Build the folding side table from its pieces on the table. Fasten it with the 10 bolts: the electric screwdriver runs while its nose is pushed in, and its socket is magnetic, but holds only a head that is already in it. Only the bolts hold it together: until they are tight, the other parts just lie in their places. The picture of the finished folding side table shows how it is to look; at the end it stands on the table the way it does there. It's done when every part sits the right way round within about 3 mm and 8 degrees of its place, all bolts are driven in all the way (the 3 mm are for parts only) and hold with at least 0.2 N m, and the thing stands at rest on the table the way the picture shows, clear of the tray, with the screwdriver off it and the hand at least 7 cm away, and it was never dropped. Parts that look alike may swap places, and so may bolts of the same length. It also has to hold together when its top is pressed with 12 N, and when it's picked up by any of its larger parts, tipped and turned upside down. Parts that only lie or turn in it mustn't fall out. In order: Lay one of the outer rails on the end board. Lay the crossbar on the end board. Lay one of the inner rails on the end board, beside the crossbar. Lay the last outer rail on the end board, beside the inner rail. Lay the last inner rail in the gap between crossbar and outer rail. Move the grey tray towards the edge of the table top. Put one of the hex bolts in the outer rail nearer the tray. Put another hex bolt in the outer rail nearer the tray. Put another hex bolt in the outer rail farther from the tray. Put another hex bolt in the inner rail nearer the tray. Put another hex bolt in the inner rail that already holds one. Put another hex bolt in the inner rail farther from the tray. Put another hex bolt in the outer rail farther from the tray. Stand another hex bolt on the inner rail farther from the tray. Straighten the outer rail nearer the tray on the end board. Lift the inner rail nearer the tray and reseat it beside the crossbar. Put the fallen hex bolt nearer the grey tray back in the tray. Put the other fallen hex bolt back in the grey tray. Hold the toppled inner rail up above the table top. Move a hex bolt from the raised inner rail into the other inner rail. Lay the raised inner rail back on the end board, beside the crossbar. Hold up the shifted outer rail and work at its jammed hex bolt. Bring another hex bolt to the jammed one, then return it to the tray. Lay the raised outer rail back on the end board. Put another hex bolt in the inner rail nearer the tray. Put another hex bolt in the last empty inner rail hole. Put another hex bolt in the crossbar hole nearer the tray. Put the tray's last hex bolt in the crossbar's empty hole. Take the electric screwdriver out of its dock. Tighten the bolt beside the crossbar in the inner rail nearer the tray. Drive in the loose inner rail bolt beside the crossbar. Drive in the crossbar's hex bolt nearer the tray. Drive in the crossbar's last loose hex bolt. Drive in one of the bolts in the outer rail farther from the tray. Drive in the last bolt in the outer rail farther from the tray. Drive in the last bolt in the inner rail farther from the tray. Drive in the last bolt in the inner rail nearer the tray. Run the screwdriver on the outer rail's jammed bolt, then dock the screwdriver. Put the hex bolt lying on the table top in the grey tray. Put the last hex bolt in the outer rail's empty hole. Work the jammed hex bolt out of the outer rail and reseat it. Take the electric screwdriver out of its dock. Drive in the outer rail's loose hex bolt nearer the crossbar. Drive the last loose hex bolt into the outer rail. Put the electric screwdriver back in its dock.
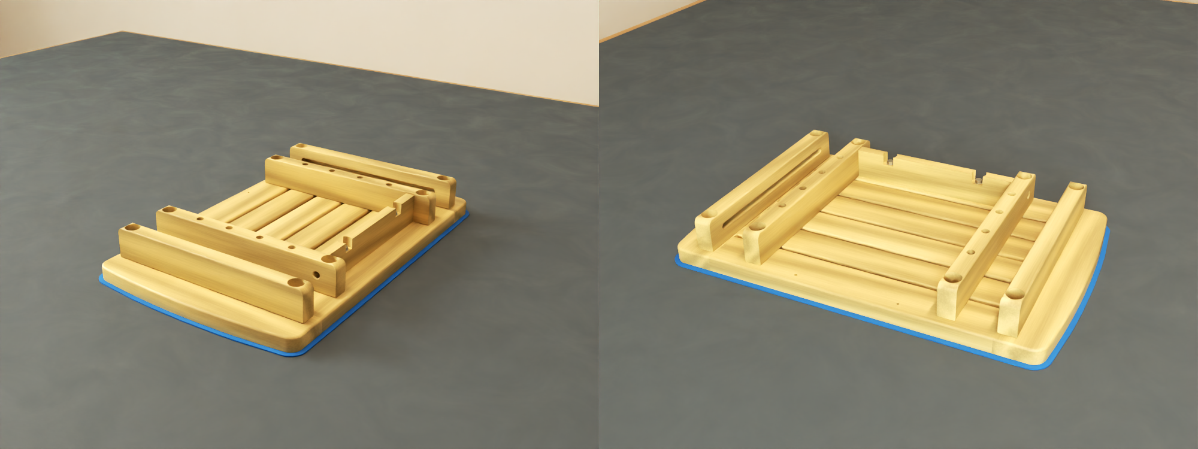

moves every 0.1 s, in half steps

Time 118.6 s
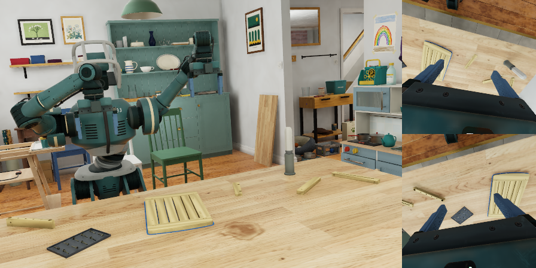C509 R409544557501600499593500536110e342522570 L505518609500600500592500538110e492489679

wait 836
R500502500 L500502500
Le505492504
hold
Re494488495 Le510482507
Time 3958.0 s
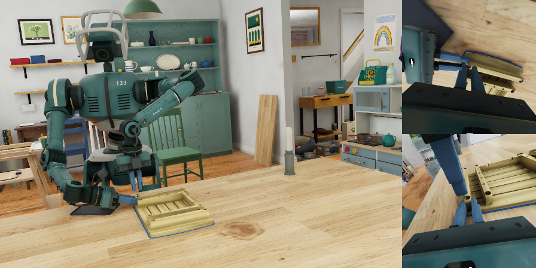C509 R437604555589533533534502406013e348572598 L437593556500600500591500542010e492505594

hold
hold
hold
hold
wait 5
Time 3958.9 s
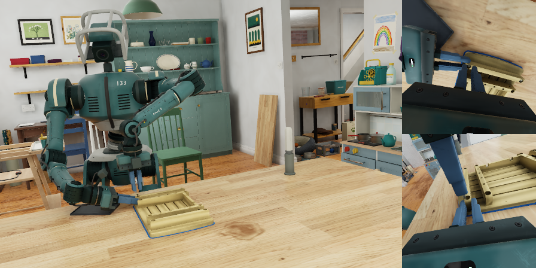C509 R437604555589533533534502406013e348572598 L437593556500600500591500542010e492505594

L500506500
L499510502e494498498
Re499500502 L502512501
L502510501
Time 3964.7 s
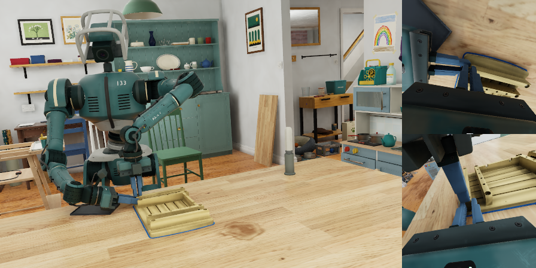C509 R437604555589532532534501406013e348572599 L437599556501600500591499541006e490507593

hold
hold
hold
hold
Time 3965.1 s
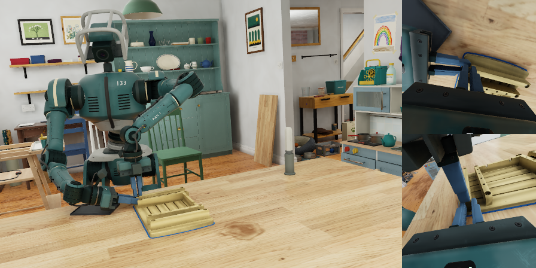C509 R437604555589532532534501406013e348572599 L437599556501600499591499541006e490507593

hold
hold
hold
hold
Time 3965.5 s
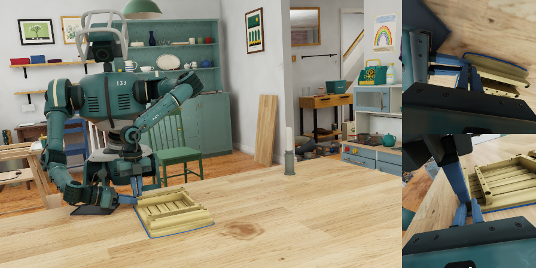C509 R437604555589532532534501406013e348572599 L437599556501600499591499541006e490507593

hold
hold
hold
hold
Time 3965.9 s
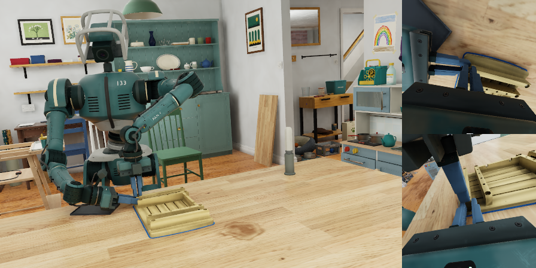C509 R437604555589532532534501406013e348572599 L437599556501600499591499541006e490507593

hold
hold
hold
hold
hold
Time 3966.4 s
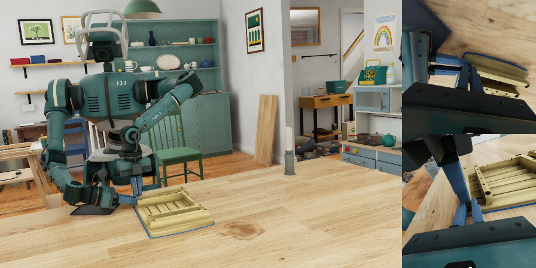C509 R437604555589532532534501406013e348572599 L437599556501600499591499541006e490507593

hold
hold
hold
hold
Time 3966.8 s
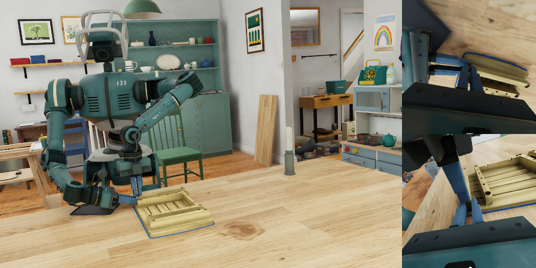C509 R437604555589532532534501406013e348572599 L437599556501600499591499541006e490507593

hold
hold
hold
hold
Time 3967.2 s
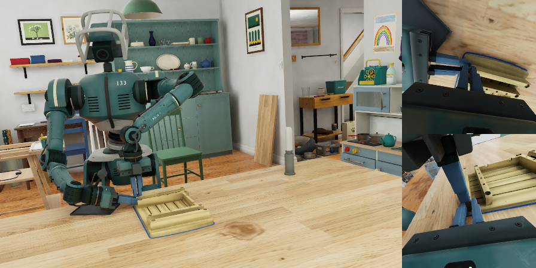C509 R437604555589532532534501406013e348572599 L437599556501600499591499541006e490507593

hold
hold
hold
hold
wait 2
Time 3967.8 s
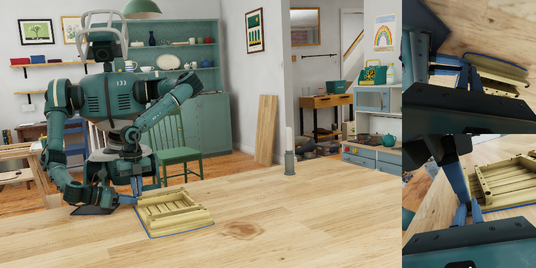C509 R437604555589532532534501406013e348572599 L437599556501600499591499541006e490507593

hold
hold
hold
hold
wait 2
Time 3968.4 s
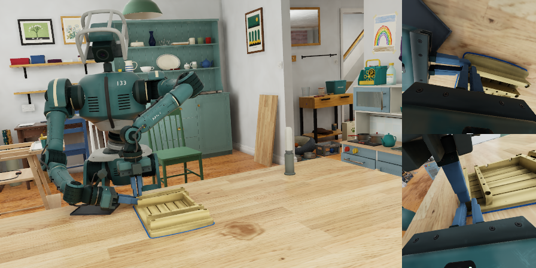C509 R437604555589532532534501406013e348572599 L437599556501600499591499541006e490507593

hold
hold
hold
hold
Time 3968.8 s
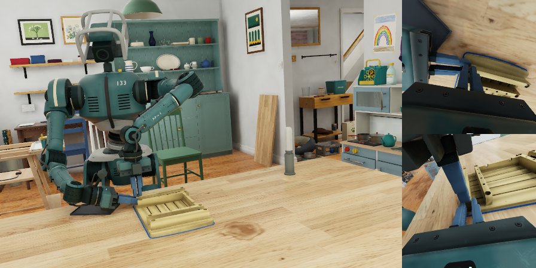C509 R437604555589532532534501406013e348572599 L437599556501600499591499541006e490507593

hold
hold
hold
hold
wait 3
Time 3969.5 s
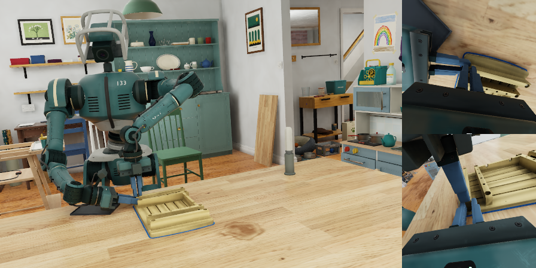C509 R437604555589532532534501406013e348572599 L437599556501600499591499541006e490507593

hold
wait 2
R499512502499498504500
R499514502
L500494500
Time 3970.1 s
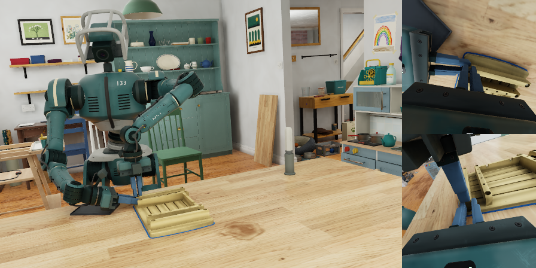C509 R437604555589532533534501406013e348572598 L437599556501600499591499541006e490507593

hold
hold
hold
hold
